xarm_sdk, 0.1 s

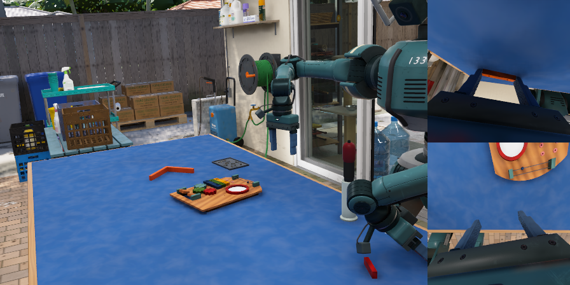R 329 -296 142, 0 0 -100, 23 -97 0, 81. L 320 277 17, -67 21 -71, -29 -96 0, 69. Base. Camera 1081 932 520, -37 -90 -23, -92 39 -7
right.set_servo_cartesian([329.1, -296.1, 141.7, -179.9, -0.1, 13.2])
right.set_gripper_position(627)
left.set_servo_cartesian([319.7, 277.3, 16.6, -179.7, 44.8, -16.9])
left.set_gripper_position(535)
base.move(0.0, 0.0, 0.0)

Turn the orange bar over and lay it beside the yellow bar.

right.set_servo_cartesian([329.1, -296.2, 141.7, -179.9, -0.1, 13.2])
left.set_servo_cartesian([325.6, 273.7, 32.0, -180.1, 41.9, -20.2])
left.set_gripper_position(459)
base.move(0.0, -0.3, 0.0)
